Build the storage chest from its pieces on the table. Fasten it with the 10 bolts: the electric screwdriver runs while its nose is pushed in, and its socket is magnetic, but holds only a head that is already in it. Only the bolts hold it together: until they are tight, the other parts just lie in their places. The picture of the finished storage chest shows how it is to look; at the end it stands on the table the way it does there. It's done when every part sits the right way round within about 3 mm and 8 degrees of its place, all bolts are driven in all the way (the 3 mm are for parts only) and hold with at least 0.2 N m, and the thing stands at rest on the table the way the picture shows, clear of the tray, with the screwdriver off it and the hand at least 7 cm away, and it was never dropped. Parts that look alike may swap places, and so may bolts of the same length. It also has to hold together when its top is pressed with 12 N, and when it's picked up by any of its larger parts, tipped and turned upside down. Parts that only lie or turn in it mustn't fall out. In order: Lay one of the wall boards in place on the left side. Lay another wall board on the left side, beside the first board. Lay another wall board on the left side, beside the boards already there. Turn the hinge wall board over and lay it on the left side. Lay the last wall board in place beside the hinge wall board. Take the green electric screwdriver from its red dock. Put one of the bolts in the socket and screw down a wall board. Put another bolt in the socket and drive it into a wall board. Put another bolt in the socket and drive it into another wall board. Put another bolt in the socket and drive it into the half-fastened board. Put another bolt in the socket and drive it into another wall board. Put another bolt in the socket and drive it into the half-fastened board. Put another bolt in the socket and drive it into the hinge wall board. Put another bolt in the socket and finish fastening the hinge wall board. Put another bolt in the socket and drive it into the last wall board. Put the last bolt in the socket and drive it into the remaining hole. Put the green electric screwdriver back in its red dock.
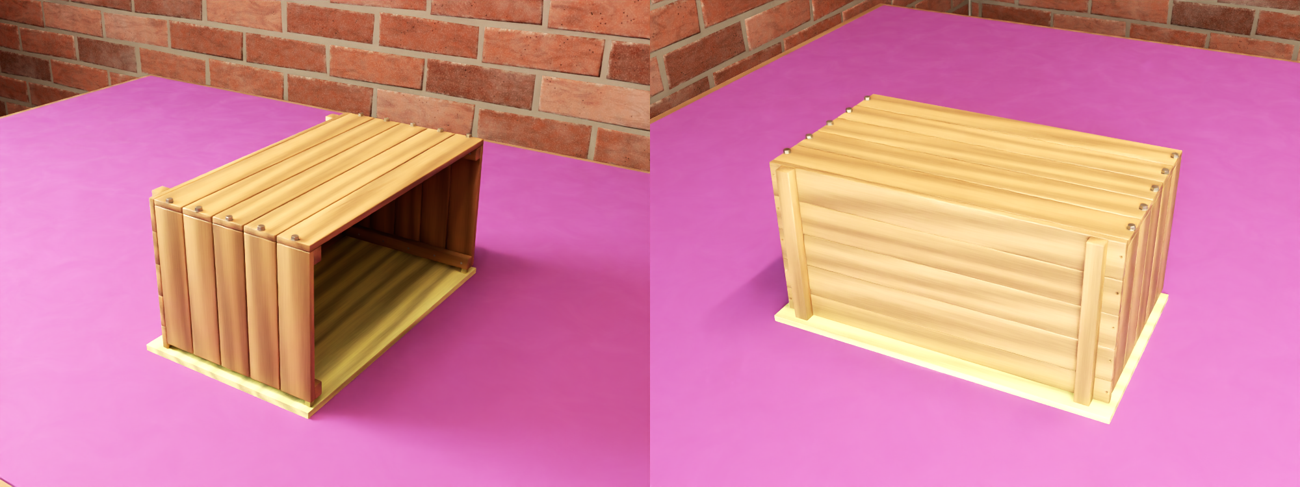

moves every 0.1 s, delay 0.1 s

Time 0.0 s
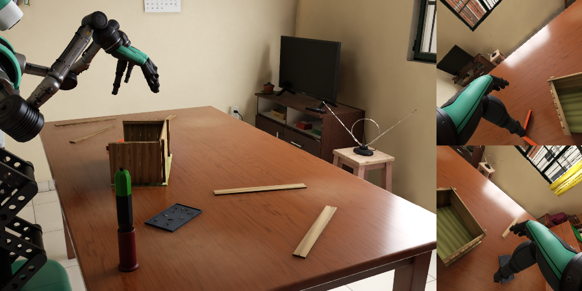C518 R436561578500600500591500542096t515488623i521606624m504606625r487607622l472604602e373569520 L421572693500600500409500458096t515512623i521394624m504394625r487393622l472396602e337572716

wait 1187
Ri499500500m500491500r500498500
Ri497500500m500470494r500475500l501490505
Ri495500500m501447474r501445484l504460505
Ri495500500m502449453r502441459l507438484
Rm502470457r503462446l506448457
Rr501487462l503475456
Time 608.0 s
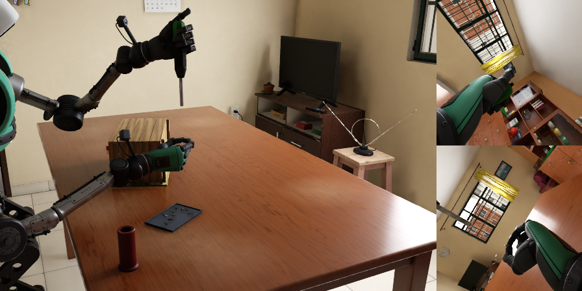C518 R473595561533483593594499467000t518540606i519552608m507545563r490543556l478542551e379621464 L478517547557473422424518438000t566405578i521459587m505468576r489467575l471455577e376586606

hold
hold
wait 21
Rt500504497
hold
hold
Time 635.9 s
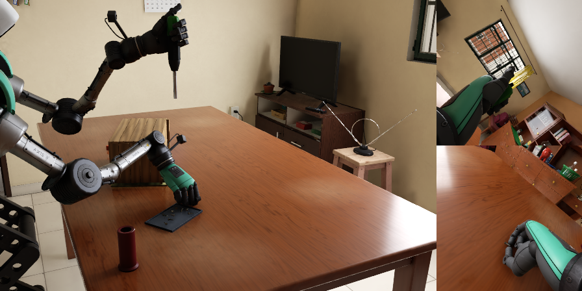C518 R476647561512599512573500432000t517537606i518557608m507543574r490540566l479539559e413601495 L476513562579473444447517417000t566405578i521460586m505469574r489468574l471456576e375588604

hold
Ri499501501
hold
R499501500t500498502
hold
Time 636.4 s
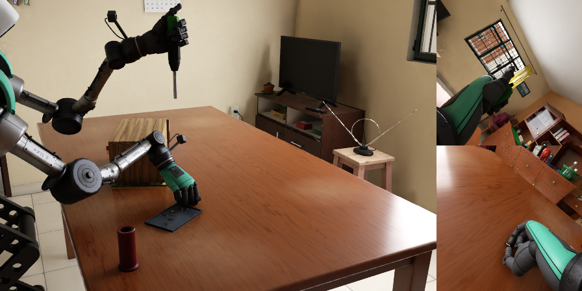C518 R476647561512599512573500432000t517536606i518557608m507543574r490540566l479539559e414601495 L476513562579473444447517417000t566405578i521460586m505469574r489468574l471456576e375588604

hold
Rt500503501i501495500
Rt500503500
Rt500504500i501495500
Rt500503500i500497500
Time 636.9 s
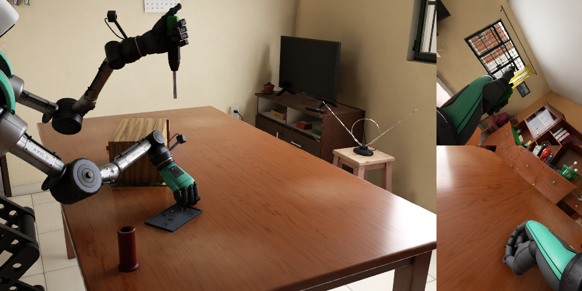C518 R476647561512599512573500432000t518539606i519553608m507543574r490540566l479539559e413601495 L476513562579473444447517417000t566405578i521460586m505469574r489468574l471456576e375588604

Rt500503500i500498500
Rt500500499i500498499
Rt501502498i501496497m500500497r500500497l500500498
Rt501503498i501495497l501500497
Rm500500497r500500497
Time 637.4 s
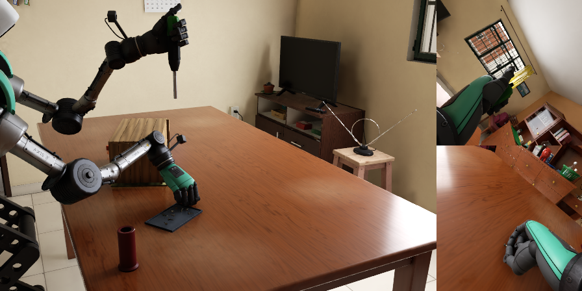C518 R476647561512599512573499432000t518539606i519552608m507543572r490540565l479539558e413601495 L476514562579473444447517417000t566405578i521460586m505469574r489468574l471456576e375588604

Rt500504498m500500497r500500497l501501498
Rm500500497r500500497l500500498
Rm500500497r500500497l500500498
Rm500500497r500500497l500500498
Rm500500497l500501498
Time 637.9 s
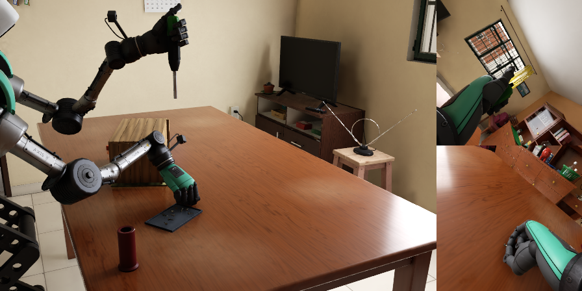C518 R476647561512599512573499432000t518539606i519552608m507543568r490540560l479540555e413601495 L476513562579473444447517417000t566405578i521460586m505469574r489468574l471456576e375588604

Rm500500497r500501497l500501498
Rm500500497l500501498
Rm500501498l500501498
Rr499501499 L500499499
Rm500501499 L500499498
R500497499r499501499
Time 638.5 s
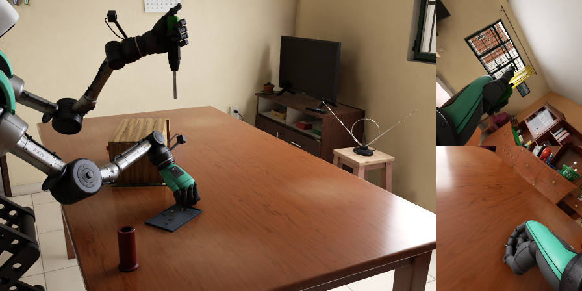C518 R476647561512599512573499432000t518539606i519552608m507544563r490541557l478541551e413601495 L476513562579473444447517417000t566405578i521460586m505469574r489468574l471456576e375588604

R500490499r500502499 L500499498
R500481498503499499500 L500499497
R499474496507497496500 L501499497
R498472494510495493500 L501500496
R497474494513493491500e500510467 L501500496500501501500
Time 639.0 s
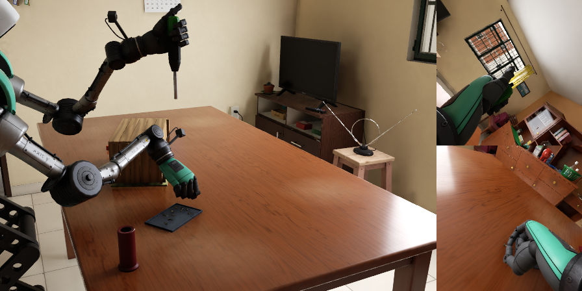C518 R476640560514598517574501433000t518539606i519552608m507545563r490543556l478542551e414602491 L477514561579473444447517417000t566405578i521460586m505469574r489468574l471456576e376588603

R497477493514493491500 L500500496
R496479492515493491500 L501500496
R496480492515492490500 L501501495501501500500
R497480492515492490500 L501500494
R497480492515493490500 L501500494
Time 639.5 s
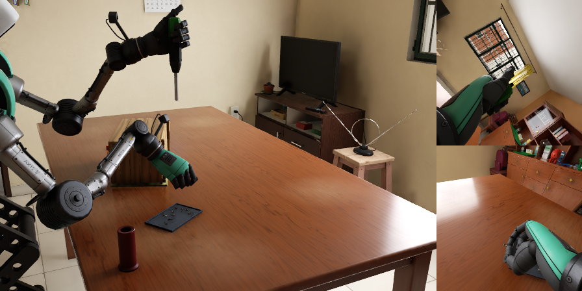C518 R475628557526587543583503444000t518539606i519552608m507545563r490543556l478542551e412608473 L478514559578473443446517418000t566405578i521460586m505469574r489468574l471456576e376588602

R498481492515493490500 L502501493500501501500
R498482492515492490500 L502502493
R499481492515492490500e493499465 L502501493500502500500
R498481493515493490500 L502501494
R498481493515493490500 L502501494e501498500
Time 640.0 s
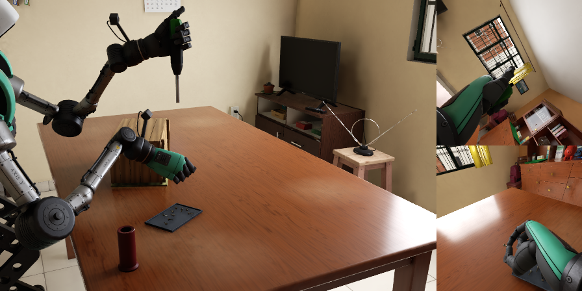C518 R474617554532567567590501456000t518539606i519552608m507545563r490543556l478542551e408609456 L479515555577473442444516419000t566405578i521460586m505469574r489468574l471456576e377589600

R498481493515493490500 L501501494501501501500
R498482493515493490500 L500500495
R498483494516493490500 L501500496
R498482496516493490500 L502500496501501500500
R497483497516493491500 L502500495
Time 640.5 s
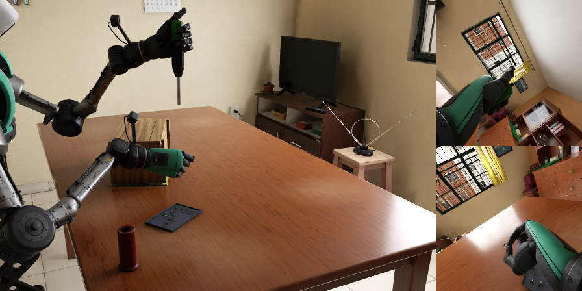C518 R473607552532541586594495467000t518539606i519552608m507545563r490543556l478542551e402608442 L480516553576473441443516420000t566405578i521460586m505469574r489468574l471456576e377589599

R497484498516493491500e484505494 L501501495500501500500
R498487502517495492500 L500500496
R499491507518497494500 L500500497
R499494512519500497500 L500499498
R499496516519503500500 L500500498
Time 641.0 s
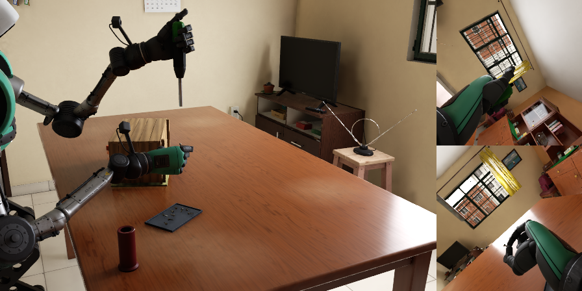C518 R472598553526509596596490475000t518539606i519552608m507545563r490543556l478542551e392613443 L481517550575472440442517420000t566405578i521460586m505469574r489468574l471456576e378589598

R499497517517504502500 L500500498501501501500
R500496514514504502500e466512550
R501496509510504502500 L500499499
hold
hold
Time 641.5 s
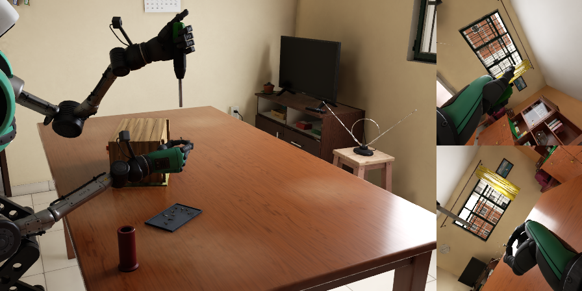C518 R473596560531484594595499468000t517539606i519552608m507545563r490543556l478542551e374621467 L481517550575473439441517421000t566405578i521460586m505469574r489468574l471456576e378589598

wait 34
Rt501504498
hold
hold
hold
hold
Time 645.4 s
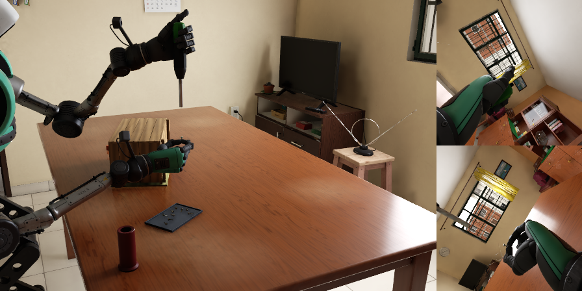C518 R473596560532483593595500467000t518540606i519552608m507545563r490543556l478542551e373622468 L481517550574473439441517421000t566405578i521460586m505469574r489468574l471456576e378589597

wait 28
R499499500501500500500 L498502499500503500500
R499499500501500501500 L497508499500506500500
R500499500502500502500 L496515499500511501500
R500499501502500502500 L495520498501514501500e485502522
R500499501502500502500 L494524498501515500500i500501497e484502522
